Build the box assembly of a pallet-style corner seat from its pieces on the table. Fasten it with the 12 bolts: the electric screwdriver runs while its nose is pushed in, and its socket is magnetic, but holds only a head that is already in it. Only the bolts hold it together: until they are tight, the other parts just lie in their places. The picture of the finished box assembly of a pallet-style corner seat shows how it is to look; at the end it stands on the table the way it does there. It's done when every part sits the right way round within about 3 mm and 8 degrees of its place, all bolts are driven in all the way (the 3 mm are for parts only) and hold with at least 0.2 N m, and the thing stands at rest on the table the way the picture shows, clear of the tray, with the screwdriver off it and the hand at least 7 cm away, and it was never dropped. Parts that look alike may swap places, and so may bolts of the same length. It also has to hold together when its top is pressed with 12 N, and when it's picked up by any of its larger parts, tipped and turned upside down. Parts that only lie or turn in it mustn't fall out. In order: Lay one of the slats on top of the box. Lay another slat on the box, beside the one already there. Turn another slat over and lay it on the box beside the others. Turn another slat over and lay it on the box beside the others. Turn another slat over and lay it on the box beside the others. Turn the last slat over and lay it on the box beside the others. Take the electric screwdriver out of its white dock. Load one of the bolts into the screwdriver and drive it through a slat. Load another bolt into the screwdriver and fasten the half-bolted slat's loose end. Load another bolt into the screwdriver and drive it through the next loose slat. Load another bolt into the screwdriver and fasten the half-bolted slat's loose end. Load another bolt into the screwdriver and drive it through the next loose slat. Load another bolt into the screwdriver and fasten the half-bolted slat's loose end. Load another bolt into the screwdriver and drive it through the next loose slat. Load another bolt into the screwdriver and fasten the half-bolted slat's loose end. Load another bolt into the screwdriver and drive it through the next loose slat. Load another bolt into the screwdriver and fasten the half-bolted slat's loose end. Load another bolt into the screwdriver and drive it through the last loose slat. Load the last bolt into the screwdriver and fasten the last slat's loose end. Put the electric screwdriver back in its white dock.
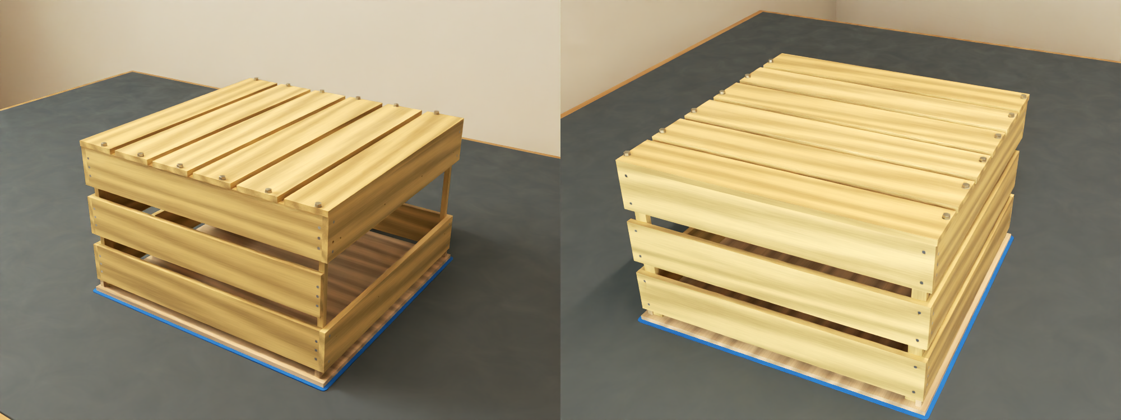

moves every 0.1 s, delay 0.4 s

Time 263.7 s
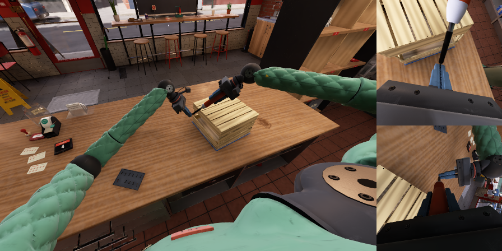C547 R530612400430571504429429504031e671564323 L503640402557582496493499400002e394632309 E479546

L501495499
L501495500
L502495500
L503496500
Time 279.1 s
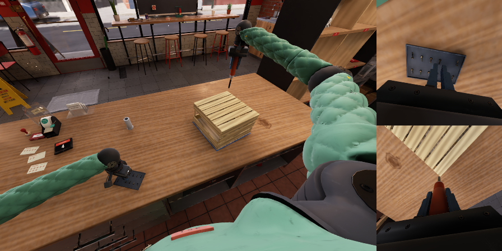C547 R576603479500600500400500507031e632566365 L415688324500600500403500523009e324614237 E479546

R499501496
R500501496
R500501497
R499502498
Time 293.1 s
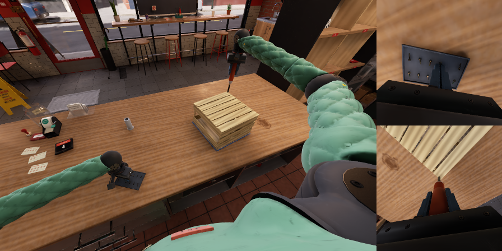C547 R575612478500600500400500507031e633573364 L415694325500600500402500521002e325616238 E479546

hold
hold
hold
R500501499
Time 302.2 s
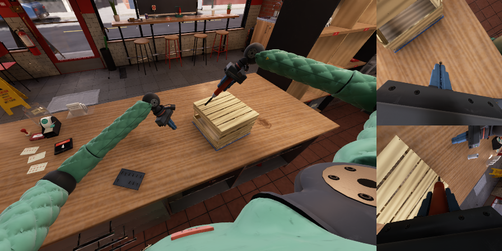C547 R543605416444583504418444505031e666568330 L482652389550586496472512405002e374635294 E479546

R486506486 L514491509498496498500
R490504491501500502500 L509493504
R494501496 L505496501
R497499498
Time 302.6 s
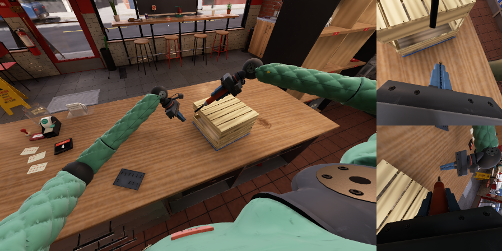C547 R532610402431572504428431504031e671565323 L494647400557582496491501400002e387635303 E479546

L500498499
hold
R500498498
hold
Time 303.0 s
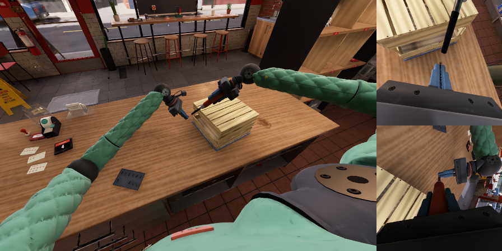C547 R529612400429571505429429504031e671566323 L498645402558581496494500400002e391634306 E479546

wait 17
L501496498
L504493498
L506490498
L507490498
L505491498
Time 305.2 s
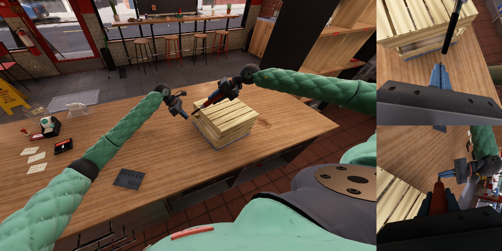C547 R529612400429571505429429504031e671566323 L498645402558581496494500400002e391634306 E479546

L503493498
L502494499
L503495499
L503495498
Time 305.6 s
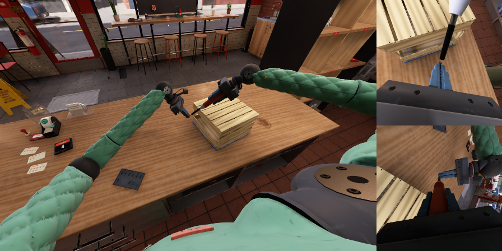C547 R529612400429571505429429504031e671566323 L500642402558581496494500400002e392633308 E479546

L503494498
L504493498
L505493498
L505493497
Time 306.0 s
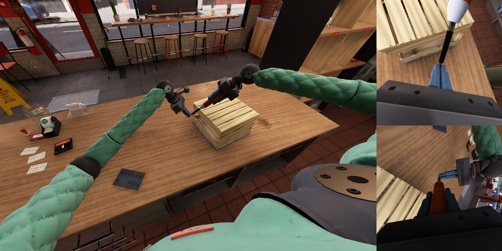C547 R529612400430571505429429504031e671566323 L501641402558582496494500400002e393633308 E479546

hold
L502494498
hold
L501495500
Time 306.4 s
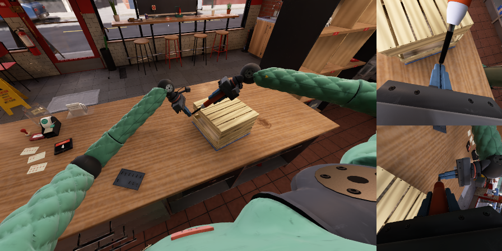C547 R530612400429571504429429504031e671566322 L502639402557582496494500400001e394632309 E479546

hold
L502496500
L502497499
L502497498
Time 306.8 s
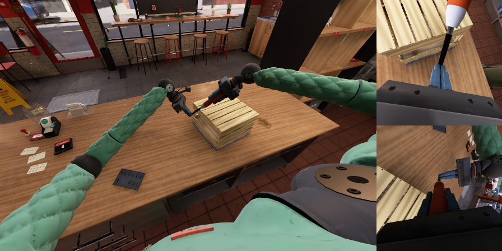C547 R529612400429571504429429504031e671566322 L503639402557582496494500400002e394632309 E479546

L502496497
L500497498
L498498498
L498499499
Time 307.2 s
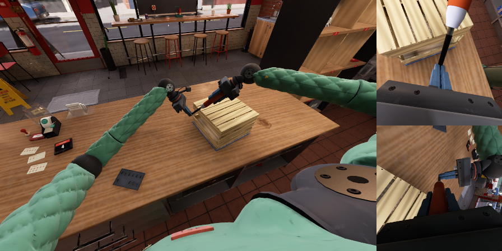C547 R530612400430571505429429504031e671566322 L503639402557582496494500400001e395632310 E479546

L498499499
hold
hold
hold
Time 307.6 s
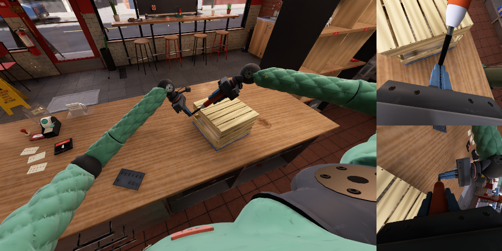C547 R529612400429571505429429504031e671566322 L503639402557582496494500400002e394632309 E479546

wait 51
L499499498500500500515
hold
hold
hold
L499499499
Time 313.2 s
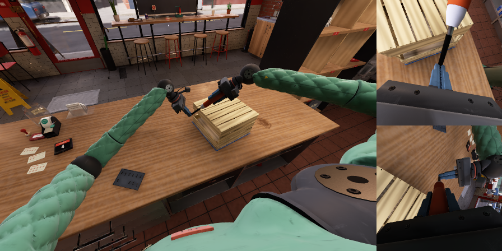C547 R529612400429571505429429504031e671566323 L502640402558582496493500400002e394632309 E479546

R501496499 L498500499
R502494500 L496502497
R502491502 L492504494
R501489506501500498500e494503510 L487507490502502501500
R497488512502499494500 L480510484504505502500e484502490
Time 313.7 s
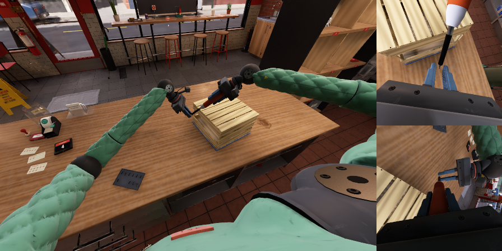C547 R529612400429571505429429504031e671566323 L502640402558582496493500400017e394633309 E479546

R492486520502496490500e478517532 L474513477505508503500
R485487526503493484500 L469513470508512505500e472500481
R482492530504492479500e454528556 L466519465510516507500
R480489533504490475500 L465516464511519507500e468496477
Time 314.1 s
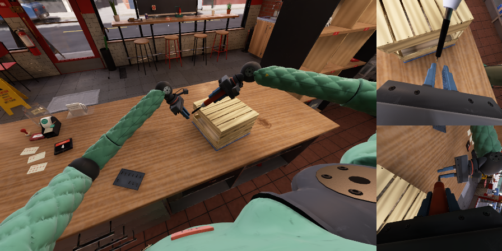C547 R530610401430571505429430504031e670565323 L499642400557582496492501400017e391634307 E479546

R480492533503489473500 L464519461511520508493
R480489534503488473500 L463517460511521509500
R482492530502489476500 L464519461510521509500
R482492528501490480500 L463517461509522509500
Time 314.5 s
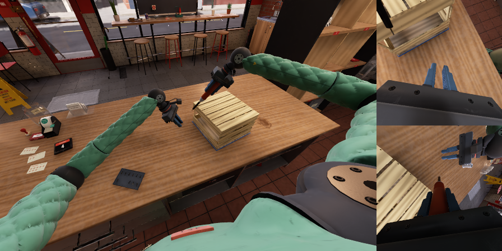C547 R525605412448585503415448494031e658571340 L487648388551586497475511404017e378635298 E479546

R484495523501493485500 L464517461508523508500
R489499517500496490500 L464517462508523508500e469488475
R493500512500497495500 L463518461507523509500
R496500506 L464518462506522509500
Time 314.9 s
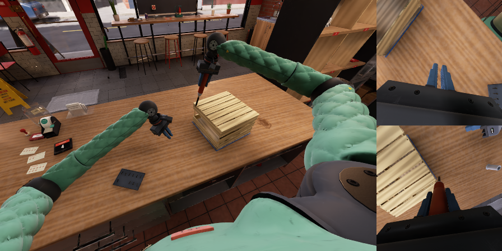C547 R518604427483599500404484477031e634574362 L472658372539592498446521418009e363634285 E479546

R497500502 L464520461506522509500
R498499500500500499500 L464519462505523509500
L463520462504523509500
L464520464503523509500e478484475
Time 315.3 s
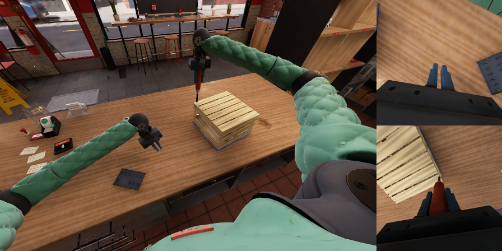C547 R514603435499600500405499470031e621573371 L457666355526597499420521444009e349629272 E479546

L467520466502521508500
L471519469501518507500
L476518472501514506500
L481515479501510504500
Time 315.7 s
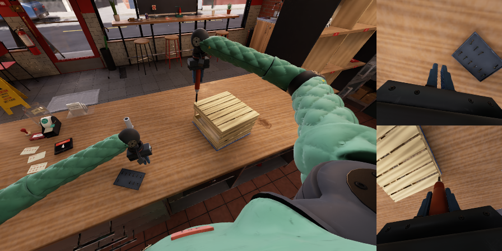C547 R513604436500600500405500469031e620573372 L442675339513599500404512476009e337624259 E479546

L487512485500506502500
L492507491
L496503495
L498501498500500501500
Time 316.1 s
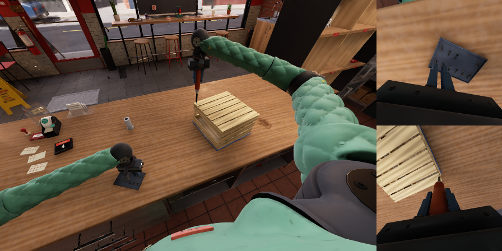C547 R513604436500600500405500469031e620573372 L430684326502600501400502503009e330619248 E479546

hold
R500497498
hold
hold
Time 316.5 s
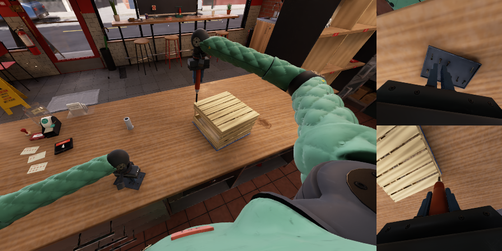C547 R513604437500600500405500469031e620573372 L426688322501600500400501508009e328618243 E479546

hold
hold
hold
hold
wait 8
